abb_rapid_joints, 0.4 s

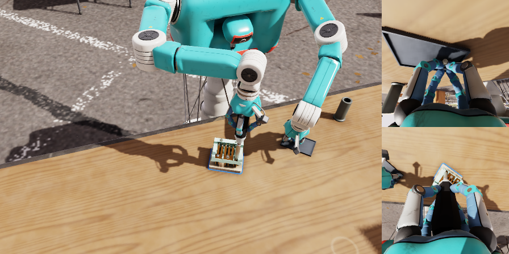R joints 90 43 -70 79 -87 94 4, 539 -162 211, 1 0 -100, -63 -77 -1, 27, tips 0 -20 123, 21 0 123, 0 20 122, -19 0 123. L joints 89 12 -104 47 -63 87 -27, 478 90 18, -35 20 -91, 22 -93 -29, 9, tips 0 10 122, 12 0 123, 0 -12 123, -11 0 123. Torso joints 394. Base. Camera 1136 -525 922, -65 22 -72, 31 95 1
T_ROB_R: MoveAbsJ [90.0,42.7,-69.5,78.7,-86.6,94.3,4.0], vmax, fine, tool0;
T_ROB_R: g_MoveTo 27.0;
T_ROB_R: Set_thumb [0.0,-20.2,122.7];
T_ROB_R: Set_index [21.0,0.0,122.8];
T_ROB_R: Set_middle [0.0,20.2,122.2];
T_ROB_R: Set_ring [-19.1,0.0,122.5];
T_ROB_L: MoveAbsJ [89.3,12.4,-104.0,46.9,-63.4,87.2,-27.4], vmax, fine, tool0;
T_ROB_L: g_MoveTo 8.9;
T_ROB_L: Set_thumb [0.0,10.5,122.3];
T_ROB_L: Set_index [11.9,0.0,122.6];
T_ROB_L: Set_middle [0.0,-11.9,123.3];
T_ROB_L: Set_ring [-11.5,0.0,123.4];
Set_torso [393.8];
Set_base [0.0,0.0,0.0];

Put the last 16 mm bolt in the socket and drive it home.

T_ROB_R: MoveAbsJ [90.1,42.6,-69.5,78.4,-86.5,94.4,3.9], vmax, fine, tool0;
T_ROB_R: g_MoveTo 12.3;
T_ROB_R: Set_thumb [1.0,1.8,109.7];
T_ROB_R: Set_index [-13.9,3.0,98.9];
T_ROB_R: Set_middle [5.0,-11.7,100.7];
T_ROB_R: Set_ring [11.9,3.0,101.6];
T_ROB_L: MoveAbsJ [88.7,11.2,-104.1,44.6,-63.5,87.6,-28.5], vmax, fine, tool0;
T_ROB_L: g_MoveTo 0.0;
T_ROB_L: Set_thumb [0.0,3.7,123.0];
T_ROB_L: Set_index [11.7,0.0,123.4];
T_ROB_L: Set_middle [0.0,-3.4,122.6];
T_ROB_L: Set_ring [-4.1,0.0,123.1];
